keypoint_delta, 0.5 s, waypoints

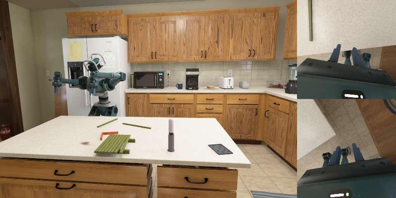R -1076 279 2287, -8 98 -16, -90 0 44, 36. L -597 278 2054, -8 98 -16, -90 0 44, 36. Base. Camera 542, 0 16 99, 100 2 0

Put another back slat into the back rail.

R500500500500500499500500499 L500500500 B481581454
